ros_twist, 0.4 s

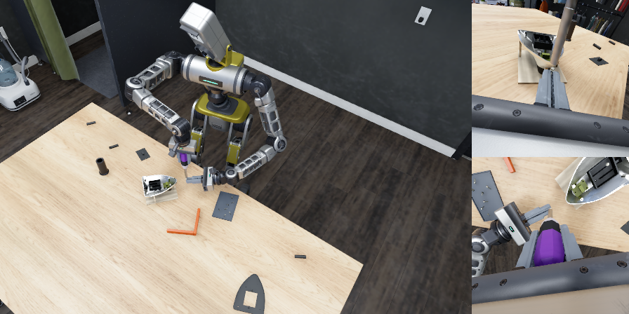R 452 18 986, -1 1 -100, 18 -98 -1, 32. L 448 28 834, 34 -92 -18, -94 -35 0, 2. Base. Camera 1345 524 2222, -62 -19 -76, -35 94 5

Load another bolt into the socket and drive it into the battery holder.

right_twist: {linear: {x: 0.000, y: -0.003, z: -0.043}, angular: {x: 0.00, y: 0.00, z: 0.00}}
right_gripper: {position: 0.022}
left_twist: {linear: {x: 0.000, y: 0.000, z: 0.002}, angular: {x: 0.00, y: 0.00, z: 0.00}}
left_gripper: {position: 0.003}
cmd_vel: {linear: {x: 0.000, y: 0.000}, angular: {z: 0.000}}
